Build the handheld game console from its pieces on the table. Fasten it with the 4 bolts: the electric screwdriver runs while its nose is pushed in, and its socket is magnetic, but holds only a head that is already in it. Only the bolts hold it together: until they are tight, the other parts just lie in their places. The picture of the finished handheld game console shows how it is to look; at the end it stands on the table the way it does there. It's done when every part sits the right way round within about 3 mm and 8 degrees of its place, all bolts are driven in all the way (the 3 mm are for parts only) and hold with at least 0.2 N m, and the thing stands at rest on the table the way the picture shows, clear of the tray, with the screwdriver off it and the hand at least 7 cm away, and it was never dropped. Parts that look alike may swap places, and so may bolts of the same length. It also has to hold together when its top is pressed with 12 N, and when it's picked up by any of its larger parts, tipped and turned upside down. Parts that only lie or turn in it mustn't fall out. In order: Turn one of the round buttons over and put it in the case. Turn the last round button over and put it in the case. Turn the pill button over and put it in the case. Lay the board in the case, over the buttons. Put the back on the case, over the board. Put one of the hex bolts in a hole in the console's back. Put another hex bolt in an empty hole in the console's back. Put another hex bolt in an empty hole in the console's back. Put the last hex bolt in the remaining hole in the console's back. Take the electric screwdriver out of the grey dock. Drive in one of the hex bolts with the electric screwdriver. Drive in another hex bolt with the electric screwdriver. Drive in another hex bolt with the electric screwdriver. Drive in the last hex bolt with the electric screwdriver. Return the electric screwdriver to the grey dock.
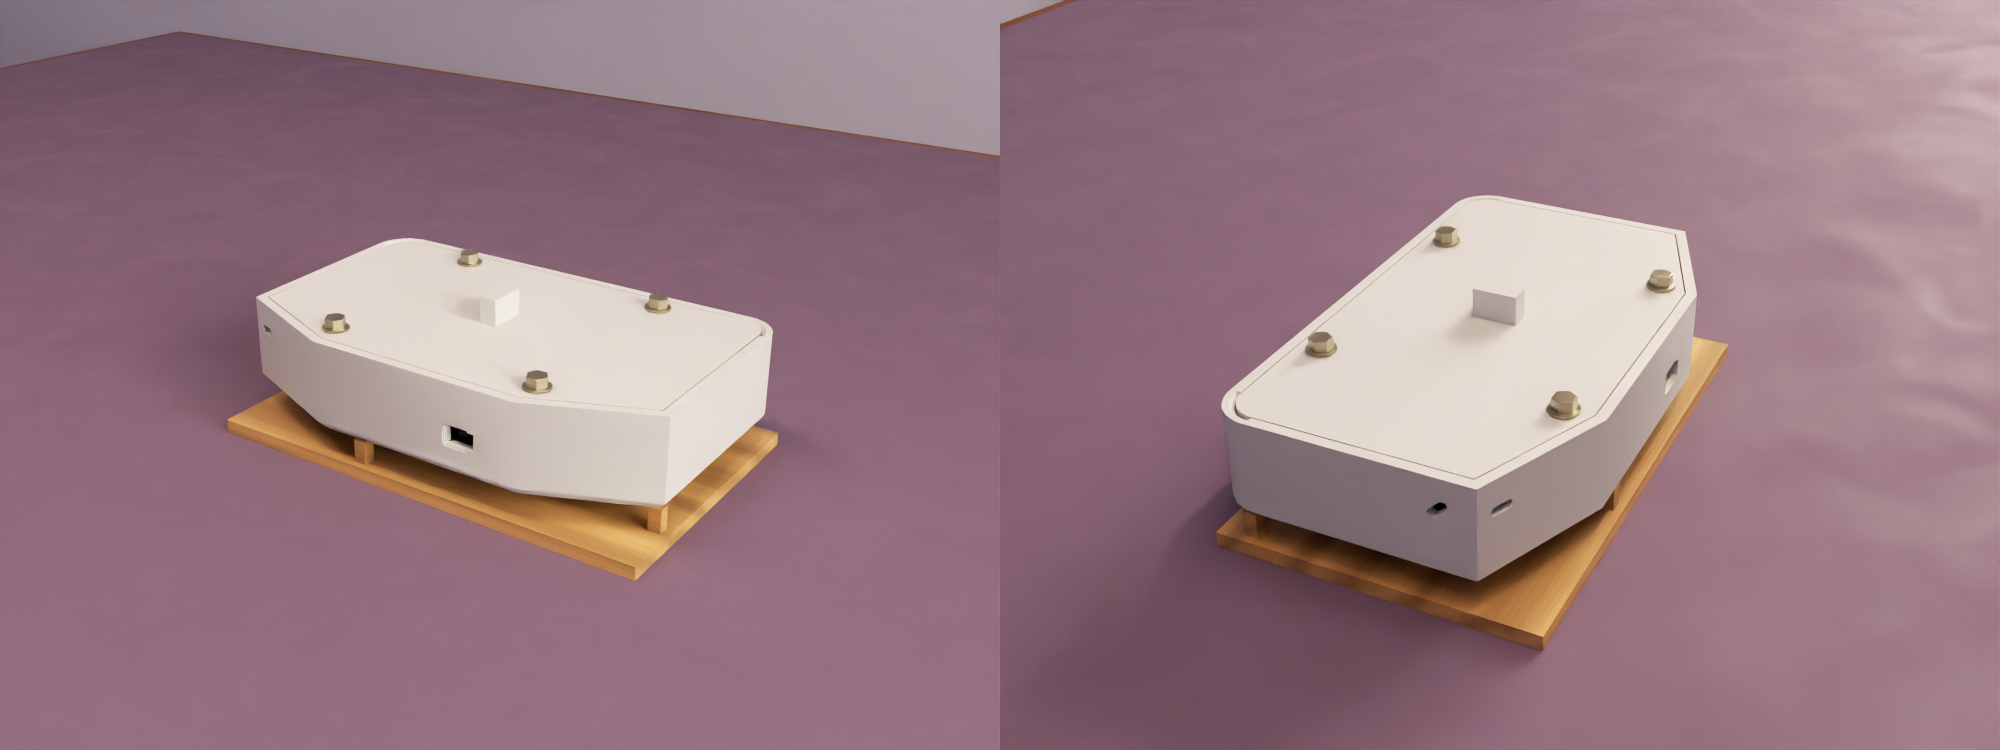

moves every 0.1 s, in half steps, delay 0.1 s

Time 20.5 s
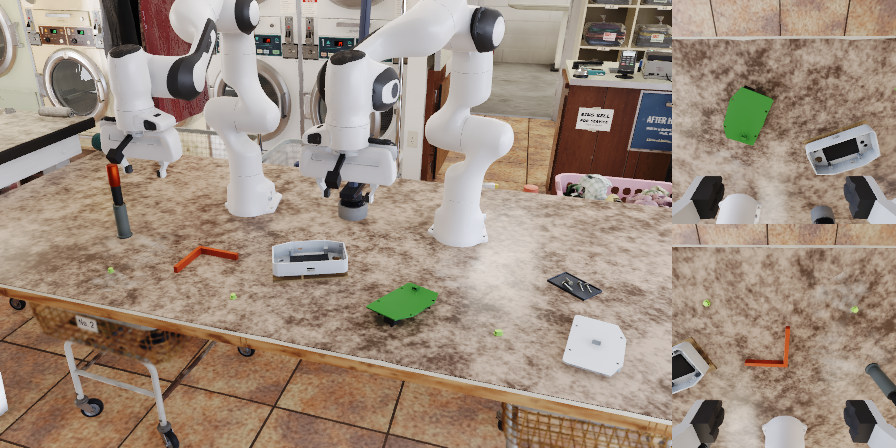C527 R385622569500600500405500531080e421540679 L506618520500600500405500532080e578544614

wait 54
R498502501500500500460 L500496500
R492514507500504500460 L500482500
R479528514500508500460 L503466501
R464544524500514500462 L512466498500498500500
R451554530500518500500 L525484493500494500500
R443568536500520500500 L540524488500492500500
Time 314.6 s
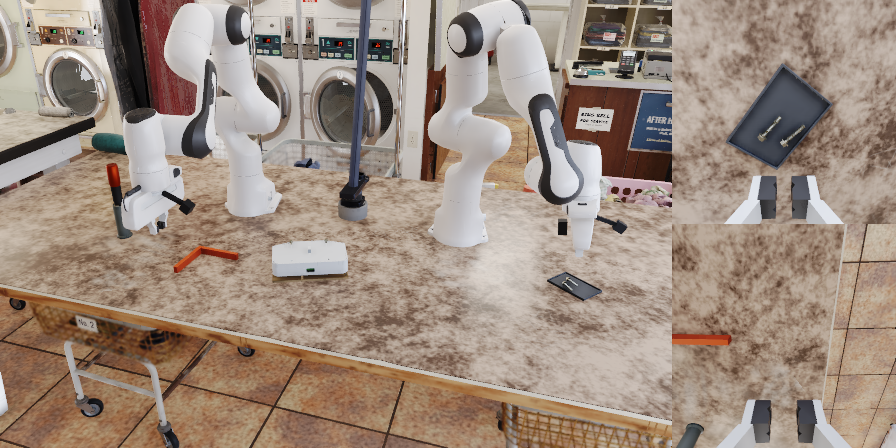C527 R391656560500600500466500406017e416547661 L659679567509598481477484404009e596543611

L498500505482436509500
L498502505483436511500
L499500504483438512500
L499500504481438513500
L499500504480438516500
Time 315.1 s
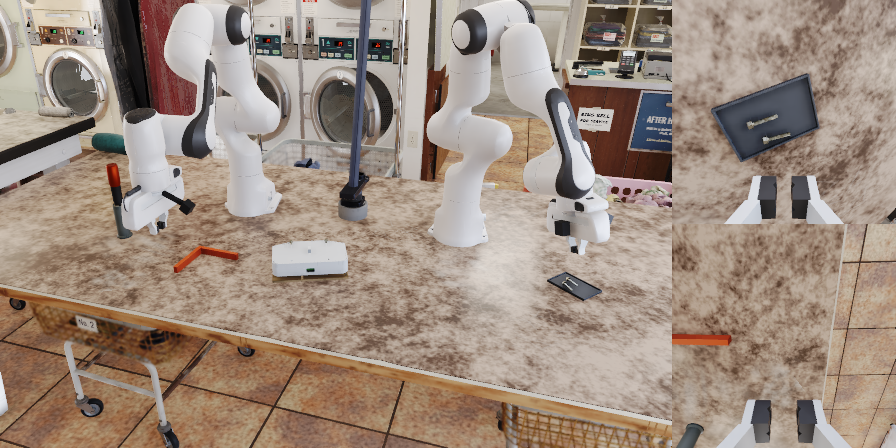C527 R391656560500600500466500406017e416547661 L659679568513595471537468413009e599543612

L499500504480438516500
L499500504479438518500
L498498505479440518500e508498510
L498498507478440521500
L498500505478442523500
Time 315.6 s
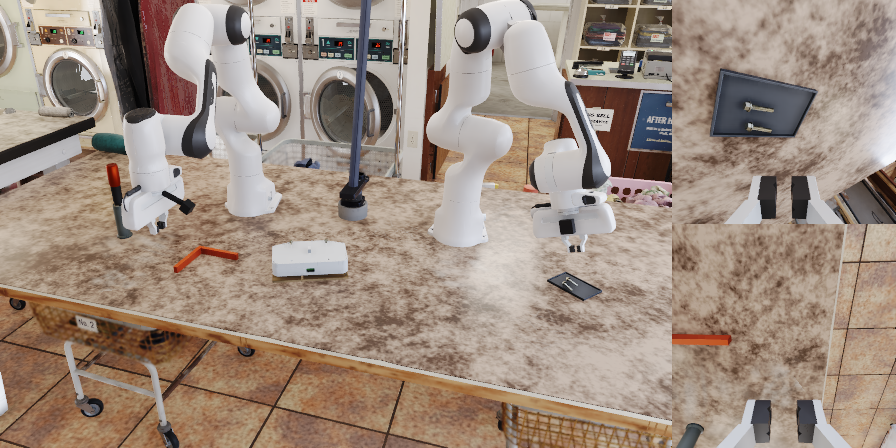C527 R391656560500600500466500406017e416547661 L658679570518591462579464450009e600542613

L500500506477442523500
L498500505477442523500
L498500505475442526500
L498500505475444526500
L498506505476446528500
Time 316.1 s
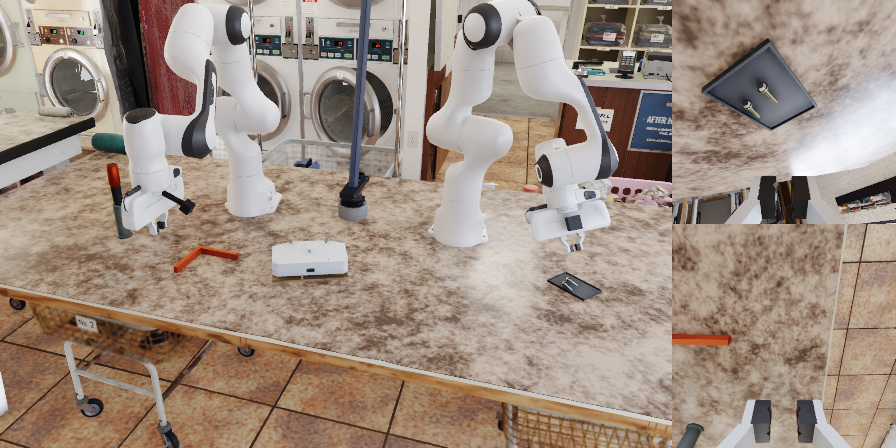C527 R391656560500600500466500406017e416547661 L658679571522585452598482513009e607541620

L498518505477452525500
L498536505483466517500
L496552508491482510500
L496552508496494506500
L498540507
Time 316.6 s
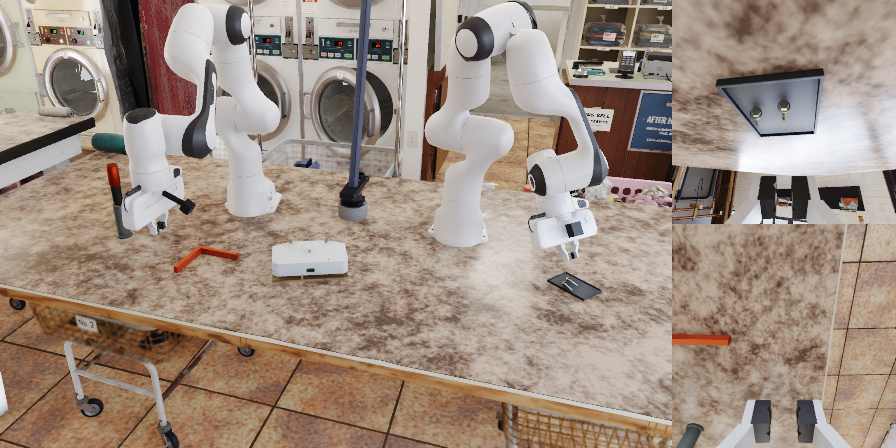C527 R391656560500600500466500406017e416547661 L657689573523582448591500541009e597547602

L499520503
hold
hold
L500500500502500499500
hold
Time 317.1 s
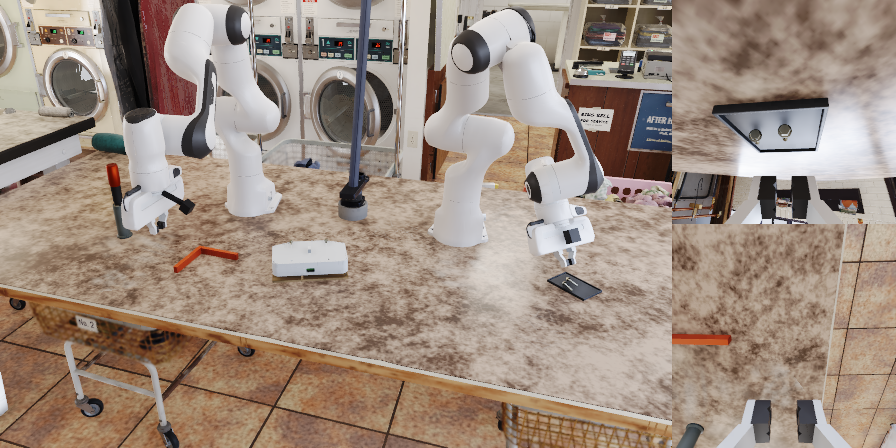C527 R391656560500600500466500406017e416547661 L657691573523582448591500541009e595549598

hold
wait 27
L499502498
L504512488
L509522478
L512528474
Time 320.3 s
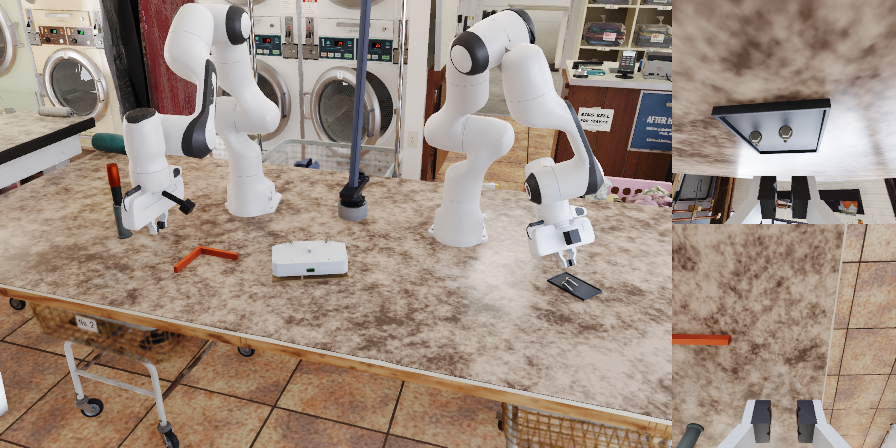C527 R391656560500600500466500406017e416547661 L657692572523582448591500541009e594550595

L512526479
L506522487
L502518495
L502516499
L503514501
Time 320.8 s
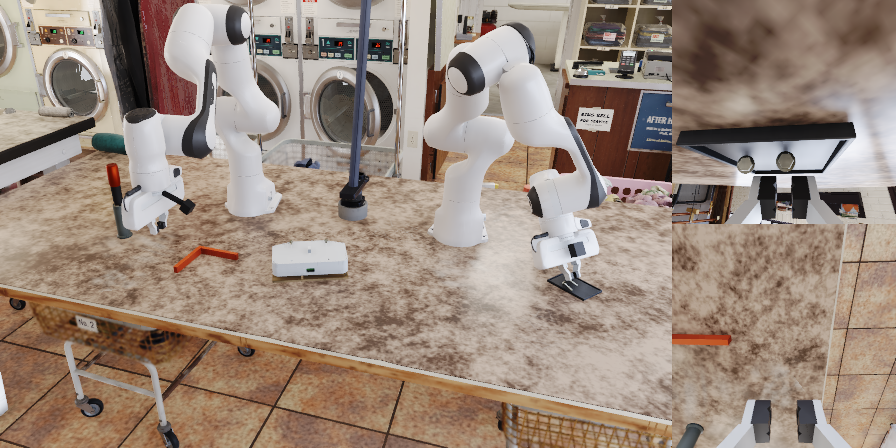C527 R391656560500600500466500406017e416547661 L659699567523582448591500541009e592559584

L503508501
hold
hold
L500500500500500500491
hold
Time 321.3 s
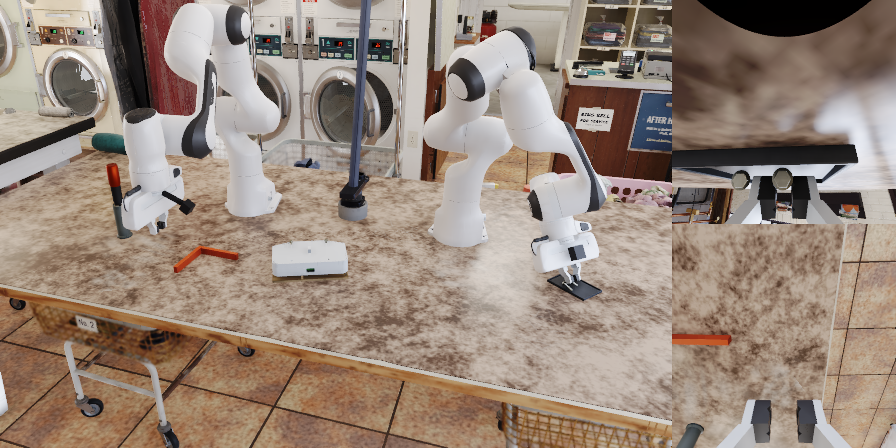C527 R391656560500600500466500406017e416547661 L660701567523582448591500541009e592560583

hold
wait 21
L500496500
L502480499e497482520
L501462497499502498500
L495452493503506497500
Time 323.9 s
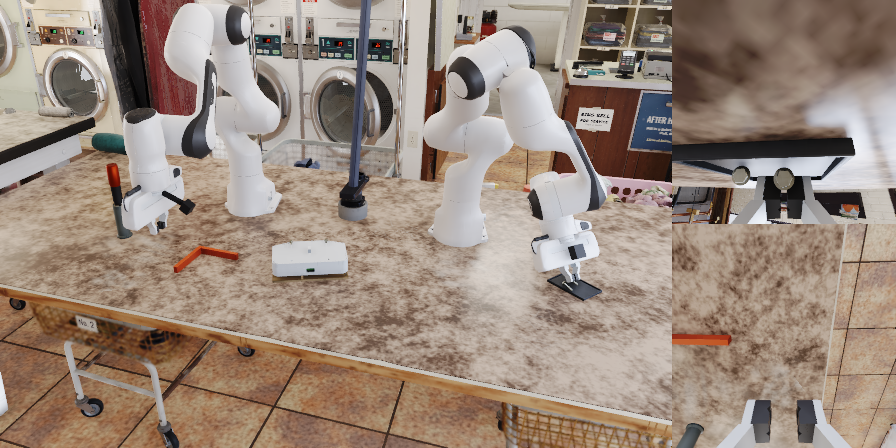C527 R391656560500600500466500406017e416547661 L660699567523582448591500541004e592559584

L484456486506514494500
L468468475513528489500
L455480463518540485500
L447484453521552482500
R500500500 L441482449523558481500
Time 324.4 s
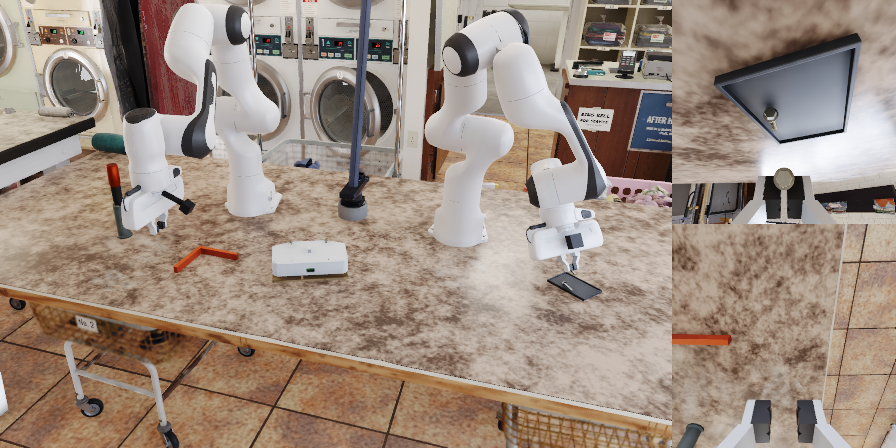C527 R391656560500600500466500406017e416547661 L654689562520585451597490521004e590550597

L435480445523562481500
L435482445521562482500
L436486446518564485500
L436488451518564485500
L432484452516564486500
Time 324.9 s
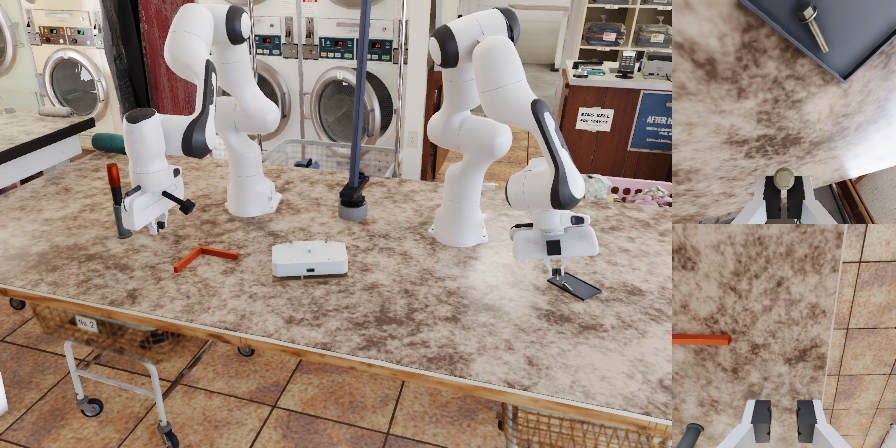C527 R391656560500600500466500406017e416547661 L638685549508591460589475462004e585548602

L429484456512566487500
L426484461511566490500
L423486464509566490500e495490523
L421486465508568493500
L420486467506568494500
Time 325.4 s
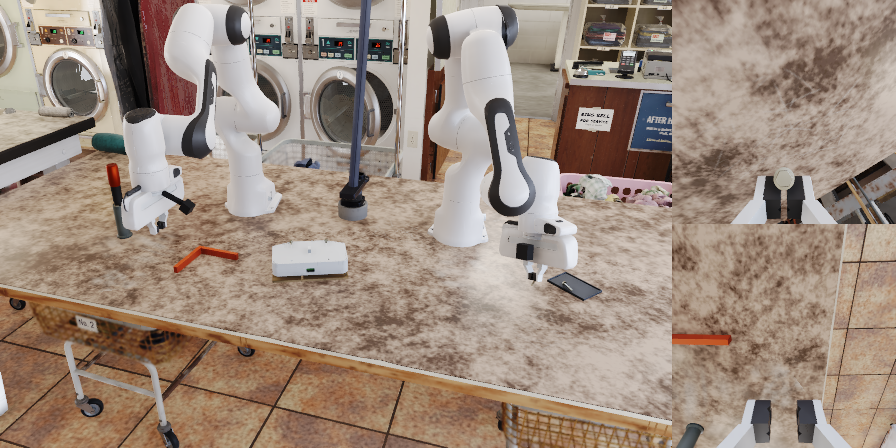C527 R391656560500600500466500406017e416547661 L616680536496596472542476412004e584545608

L420482472505568496500
L419482476503566497500
L423486481502564499500
L422490484500564500500
L417490487499564503500
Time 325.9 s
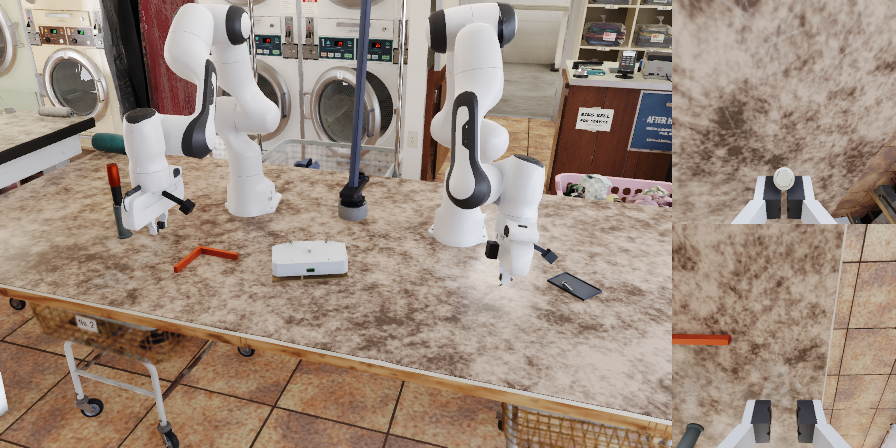C527 R391656560500600500466500406017e416547661 L595677530485597482481479404004e584544612

L412490491499566503500
L411488494498568505500
L411488494496568506500
L410488498495566508500
L408488503493566509500
